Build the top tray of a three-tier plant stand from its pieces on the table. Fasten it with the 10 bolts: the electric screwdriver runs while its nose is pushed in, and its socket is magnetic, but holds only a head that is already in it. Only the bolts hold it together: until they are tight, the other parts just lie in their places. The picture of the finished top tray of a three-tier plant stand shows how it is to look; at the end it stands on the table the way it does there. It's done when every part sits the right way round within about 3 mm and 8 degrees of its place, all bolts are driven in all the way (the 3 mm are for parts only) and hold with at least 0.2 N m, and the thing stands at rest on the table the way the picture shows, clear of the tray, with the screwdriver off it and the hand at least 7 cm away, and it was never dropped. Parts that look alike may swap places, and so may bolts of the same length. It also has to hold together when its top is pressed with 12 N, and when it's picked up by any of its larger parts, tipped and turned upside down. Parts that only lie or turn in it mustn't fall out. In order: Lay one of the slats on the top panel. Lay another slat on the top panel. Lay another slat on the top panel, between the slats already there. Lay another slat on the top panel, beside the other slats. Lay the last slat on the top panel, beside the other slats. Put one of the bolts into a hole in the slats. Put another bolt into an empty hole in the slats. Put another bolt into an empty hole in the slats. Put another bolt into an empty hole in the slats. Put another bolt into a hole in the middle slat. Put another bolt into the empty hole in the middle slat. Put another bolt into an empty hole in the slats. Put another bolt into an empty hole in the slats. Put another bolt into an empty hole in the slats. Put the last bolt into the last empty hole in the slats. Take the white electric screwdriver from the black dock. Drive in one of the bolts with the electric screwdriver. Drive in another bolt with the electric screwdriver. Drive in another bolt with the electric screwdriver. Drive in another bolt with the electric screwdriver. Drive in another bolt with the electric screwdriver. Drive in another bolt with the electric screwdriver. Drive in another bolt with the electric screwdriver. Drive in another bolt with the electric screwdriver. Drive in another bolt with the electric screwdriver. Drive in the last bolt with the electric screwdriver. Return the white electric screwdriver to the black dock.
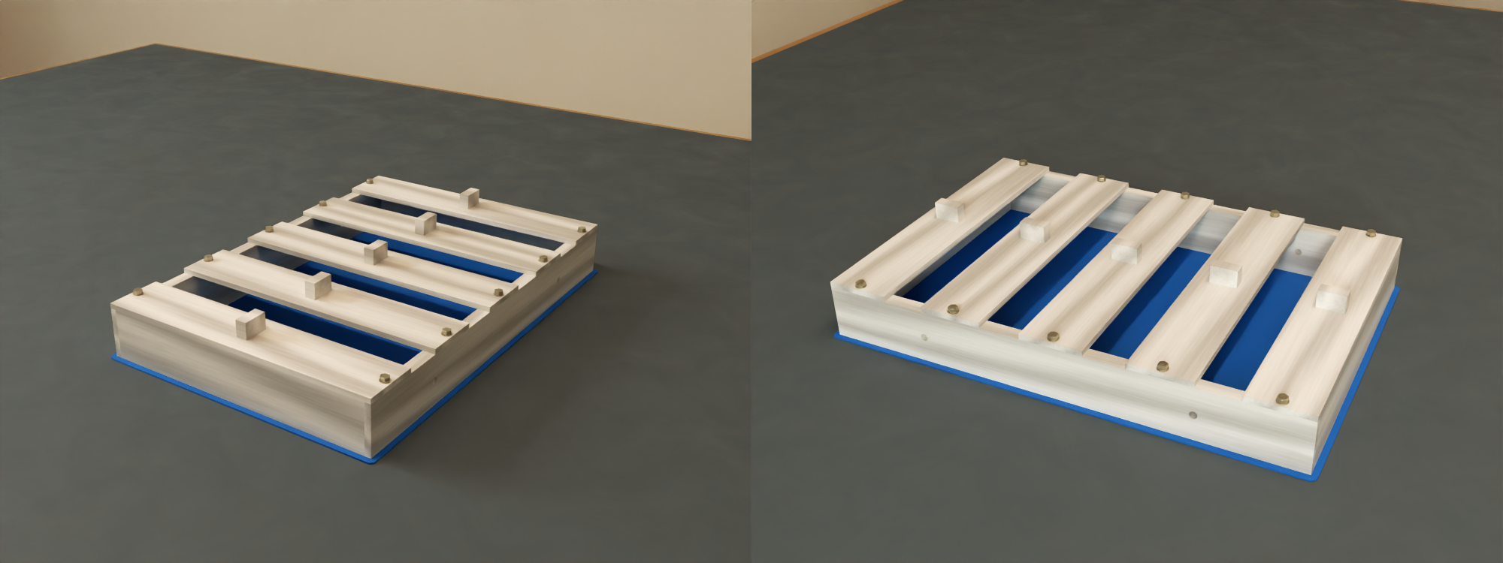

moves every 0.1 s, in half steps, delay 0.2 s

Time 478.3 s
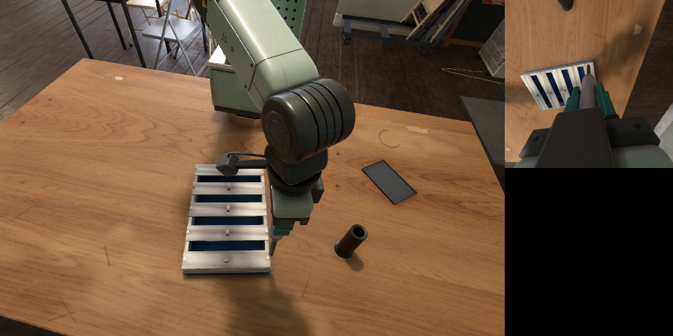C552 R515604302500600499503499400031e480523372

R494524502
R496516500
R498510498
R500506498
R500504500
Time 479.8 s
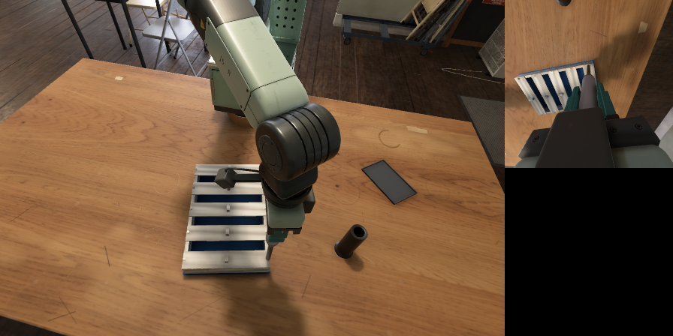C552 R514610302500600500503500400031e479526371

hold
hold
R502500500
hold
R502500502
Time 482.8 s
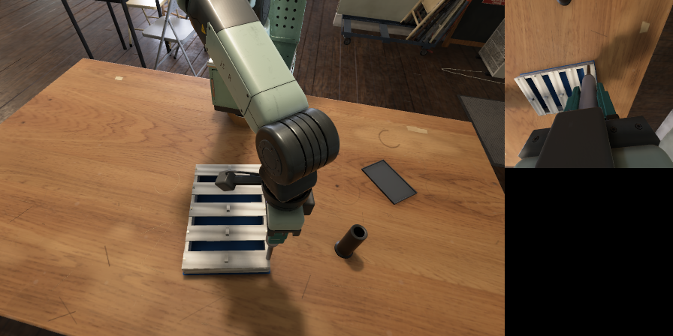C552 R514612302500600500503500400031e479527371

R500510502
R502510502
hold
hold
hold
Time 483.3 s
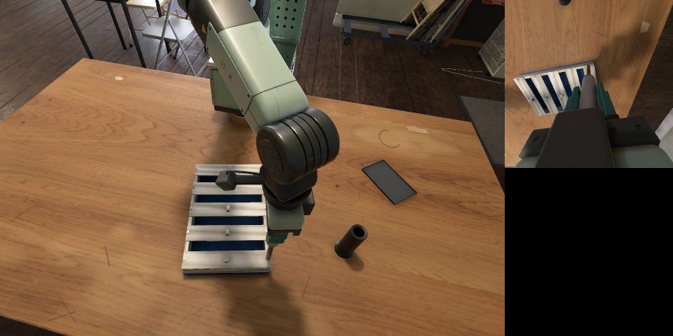C552 R515612302500600500503500400031e479527371

hold
R500510500
hold
hold
hold
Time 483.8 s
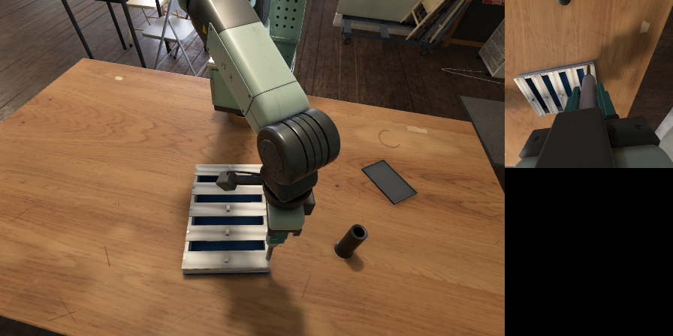C552 R515612302500600500503500400031e479527371

hold
R500508502
hold
hold
R500510500
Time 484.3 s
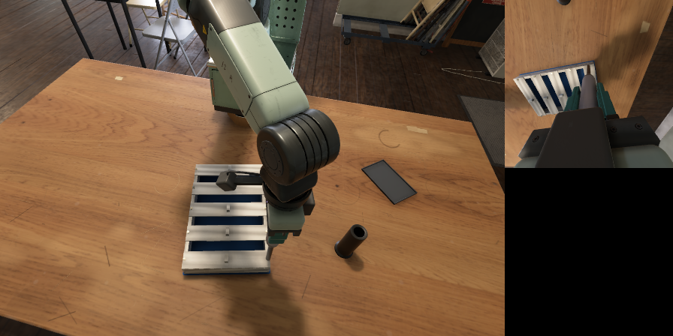C552 R515612302500600500503500400031e479527371

hold
hold
hold
hold
hold
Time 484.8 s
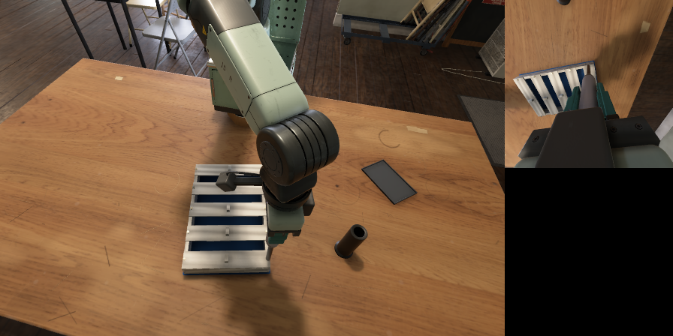C552 R515613302500600500503500400031e479527370

hold
hold
hold
hold
hold
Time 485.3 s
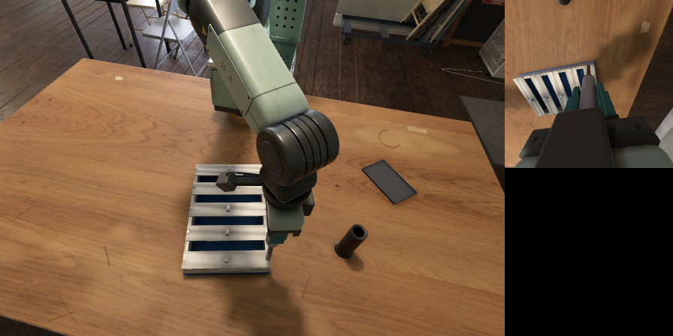C552 R515613302500600500503500400031e479527370

hold
hold
R500498502
R500472502
R500456502
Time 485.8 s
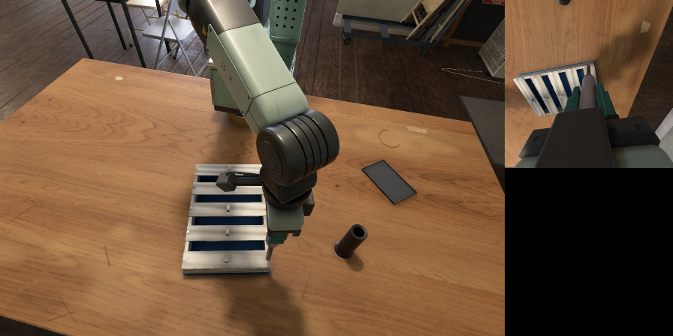C552 R514612302500600500503500400031e479527371

R500462500
hold
hold
hold
hold
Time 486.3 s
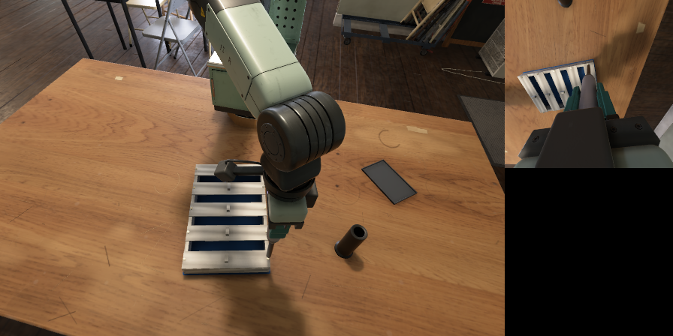C552 R514607302500600499503499400031e479524372

hold
hold
hold
hold
hold
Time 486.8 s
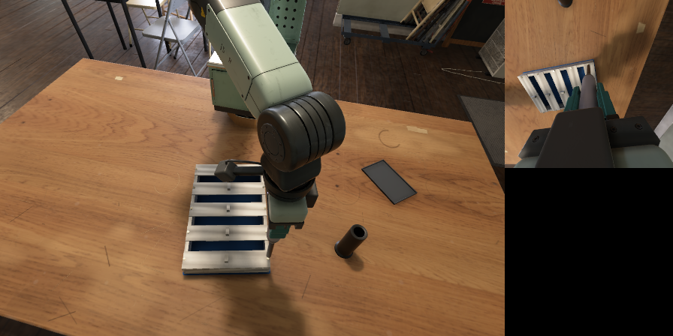C552 R514607302500600499503499400031e479524372

hold
hold
hold
hold
hold
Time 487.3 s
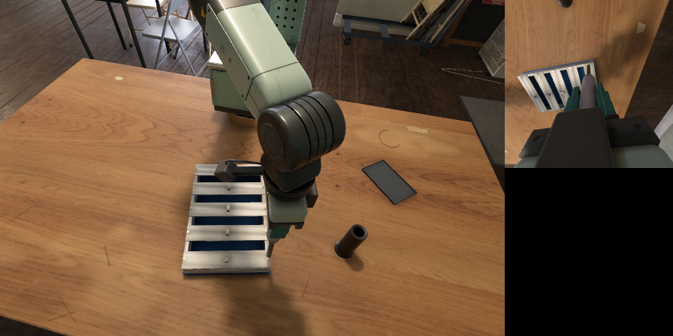C552 R514607302500600499503499400031e479524372

hold
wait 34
R500498504
R500500514
R500502528
R500504546e478474522
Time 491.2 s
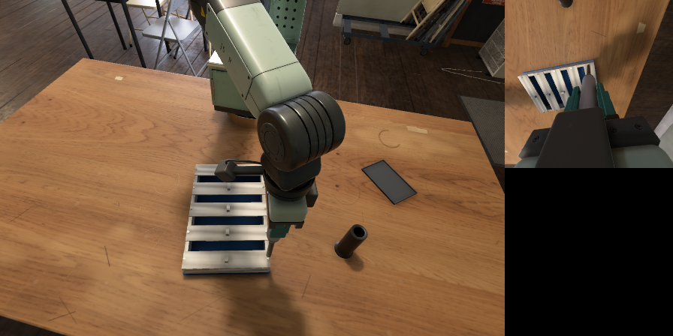C552 R514607303500600499503499400031e479523373

R499504560
R499504562
R498504552
R498502534
R500500520
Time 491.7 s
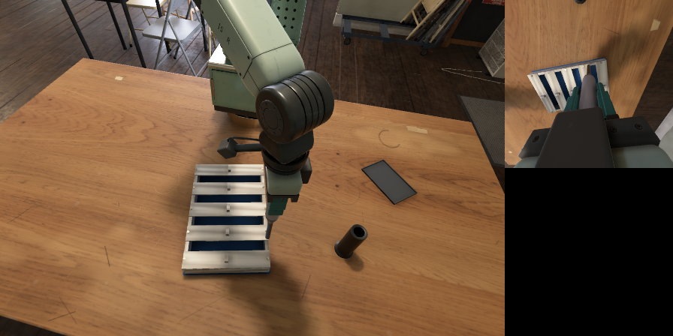C552 R514608317500600499503499400031e474515379

R500502508
R500504500
R500506498
R500504500
R500504500
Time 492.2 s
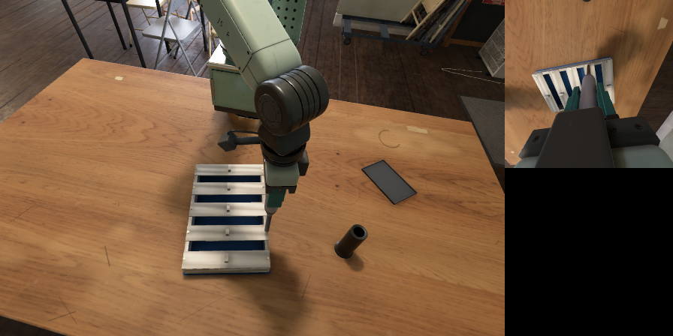C552 R514609319500600499503499400031e474514380

hold
R502502498
R502500498
R504500500
R504500502
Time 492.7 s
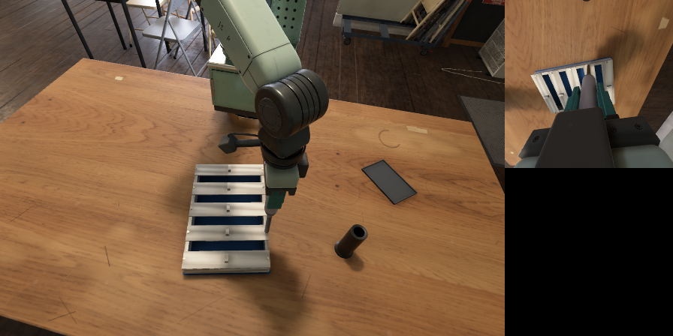C552 R514610319500600500503500400031e474515379

R502500504
R500498504
R498498502
R496498500
R496498498
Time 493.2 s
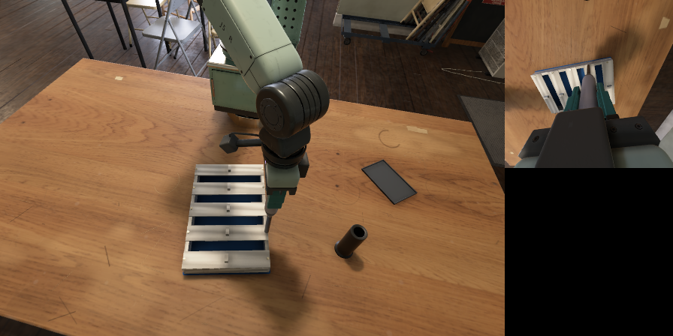C552 R514611319500600499503499400031e474514380

R498498496
R500498496
R502500496
R502500500
hold
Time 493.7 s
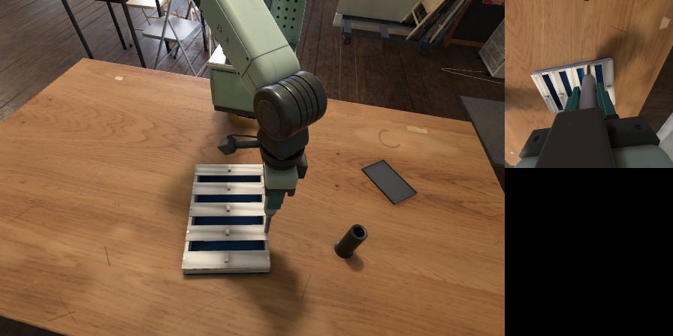C552 R514611319500600500503500400031e474515379

R500502502
R500504500
R500506500
R500508500
R500510500
R500510500
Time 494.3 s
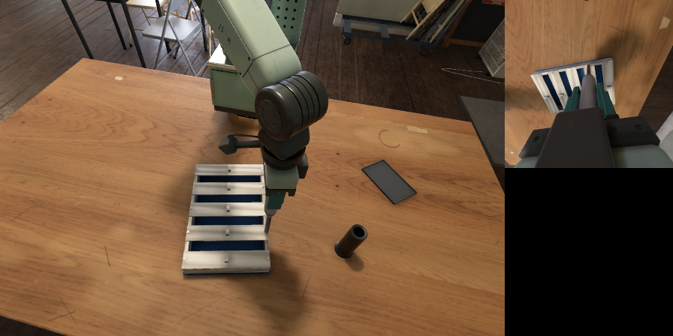C552 R514611319500600500503500400031e474515379

hold
R500508500
hold
hold
hold
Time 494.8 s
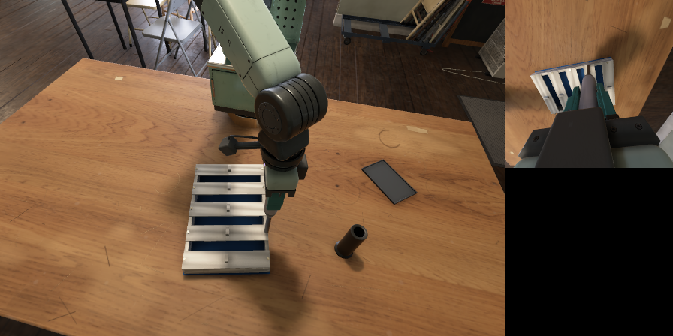C552 R514612319500600500503500400031e474515379

hold
hold
hold
R500508500
hold
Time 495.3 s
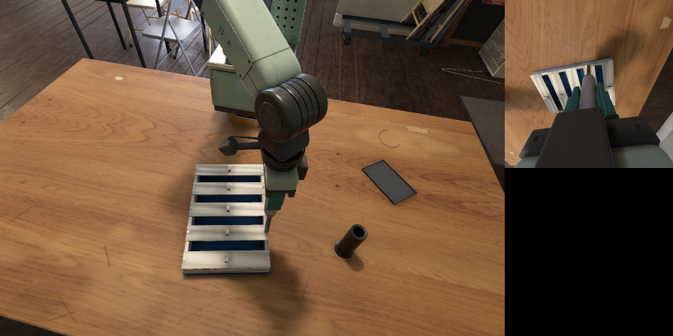C552 R514612319500600500503500400031e474515379

R500508500
R500508500
hold
R500508500
hold
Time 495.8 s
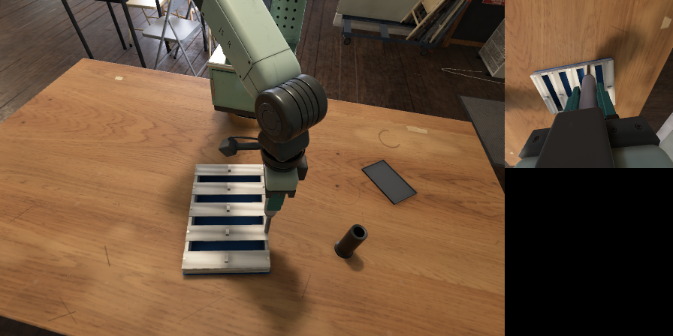C552 R514612319500600500503500400031e474516379

R500508500
hold
hold
R498508502
hold
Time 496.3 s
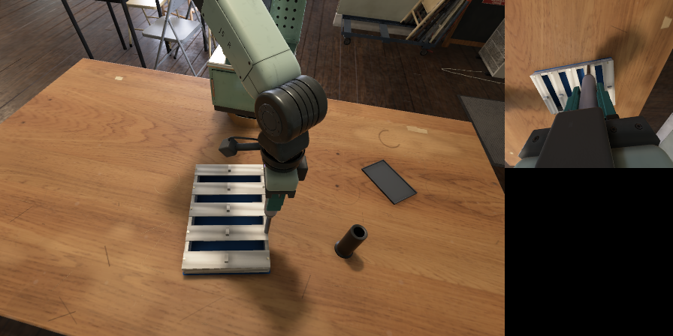C552 R514612319500600500503500400031e474516379

R500508500
R500508500
hold
hold
hold
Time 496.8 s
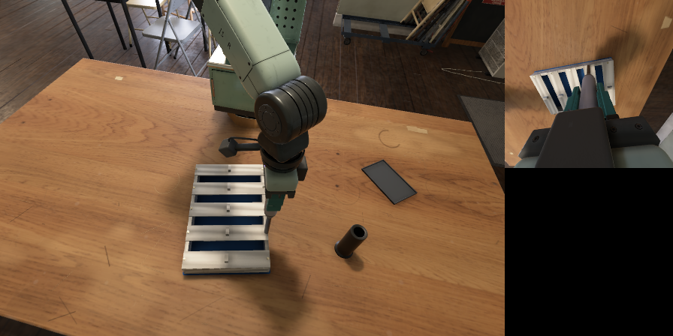C552 R514613319500600500503500400031e474516379

R500508500
hold
hold
hold
R500508500
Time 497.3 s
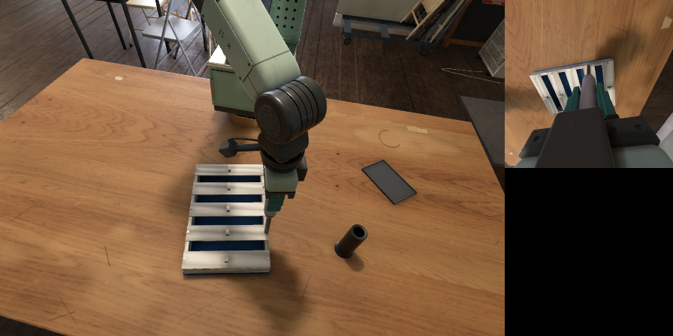C552 R514613319500600500504500400031e474516379

hold
hold
hold
hold
hold
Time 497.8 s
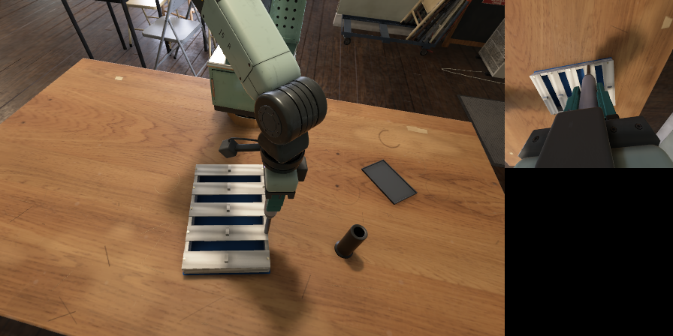C552 R514613319500600500503500400031e474516379

R500504502
R500478502
R500456502
R500460502
hold
hold
